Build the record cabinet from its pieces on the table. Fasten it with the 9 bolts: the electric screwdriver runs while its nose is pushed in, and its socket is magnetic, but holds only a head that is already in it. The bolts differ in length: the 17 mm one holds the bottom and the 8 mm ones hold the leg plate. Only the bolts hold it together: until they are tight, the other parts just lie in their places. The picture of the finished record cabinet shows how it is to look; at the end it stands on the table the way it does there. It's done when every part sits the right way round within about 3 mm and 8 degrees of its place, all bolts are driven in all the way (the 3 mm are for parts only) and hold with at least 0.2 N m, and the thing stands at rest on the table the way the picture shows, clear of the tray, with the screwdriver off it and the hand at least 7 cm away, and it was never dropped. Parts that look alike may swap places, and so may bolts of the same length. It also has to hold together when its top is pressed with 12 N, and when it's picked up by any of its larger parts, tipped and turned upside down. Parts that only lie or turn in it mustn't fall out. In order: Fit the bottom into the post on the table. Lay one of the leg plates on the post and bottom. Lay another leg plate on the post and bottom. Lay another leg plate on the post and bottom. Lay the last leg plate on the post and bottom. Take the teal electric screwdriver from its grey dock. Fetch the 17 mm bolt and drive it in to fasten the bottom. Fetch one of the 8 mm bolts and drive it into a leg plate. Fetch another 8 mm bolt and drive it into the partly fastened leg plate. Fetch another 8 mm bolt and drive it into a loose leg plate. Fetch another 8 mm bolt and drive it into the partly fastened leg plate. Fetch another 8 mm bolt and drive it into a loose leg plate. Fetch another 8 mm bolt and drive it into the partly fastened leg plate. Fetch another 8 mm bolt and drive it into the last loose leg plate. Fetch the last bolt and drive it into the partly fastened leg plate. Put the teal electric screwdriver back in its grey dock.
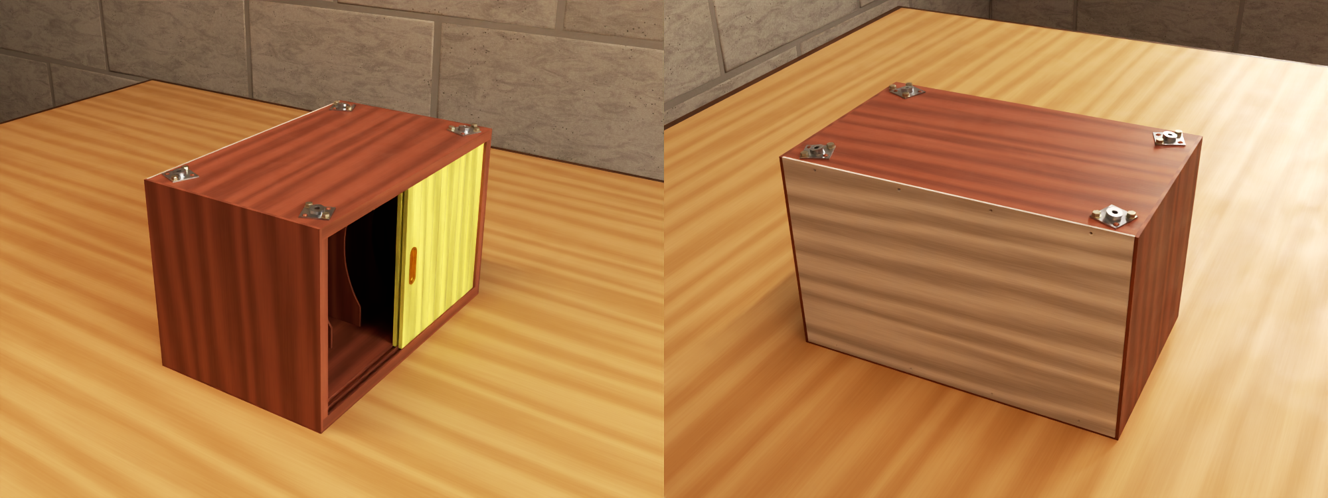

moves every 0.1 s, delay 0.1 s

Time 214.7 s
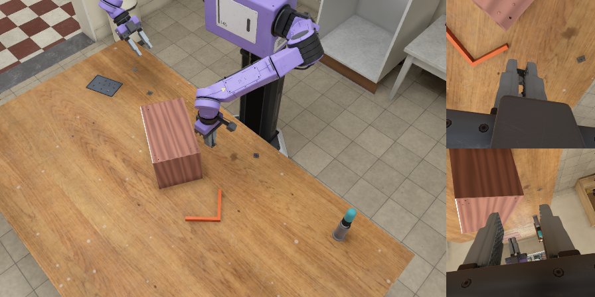C554 R421763560554573458571488569045e411728665 L488782459500600500565500576010e562697485

hold
hold
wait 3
L499498500
L497495501500501500500
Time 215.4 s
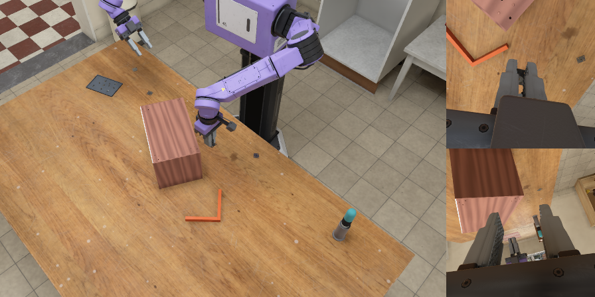C554 R421763560554573458571488569045e411728665 L488782460500600500565500576010e562697485

L492492504500503500500
L483489508500506500500
L472491513500509500500
L461497517500511500500
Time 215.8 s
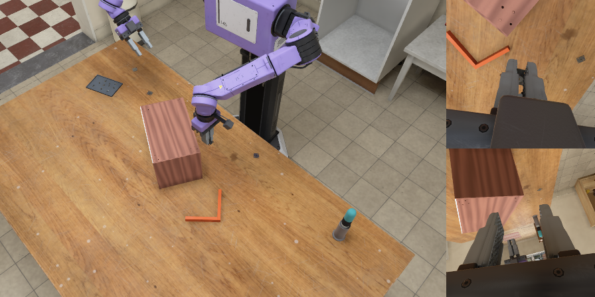C554 R421763560554573458571488569045e411728665 L484779461500600500568500573010e560696486

L457506519500512500500
L460515518500510500500
L469520514500508500500
L480518510500505501500
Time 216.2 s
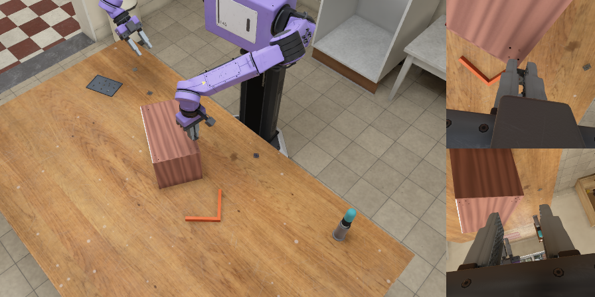C554 R421763560554573458571488569045e411728665 L470782467501600500577500564010e546699488

L489513505
L495507502500501501500
hold
L500501500
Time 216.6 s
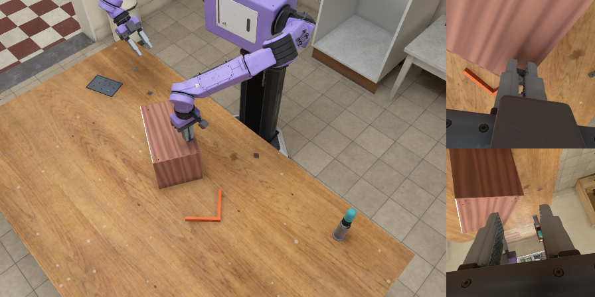C554 R421763560554573458571488569045e411728665 L467786468500600500579500562010e543701488

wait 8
L501501499
L503504498e503504497
L506509495500499500500
L509514493500497500500
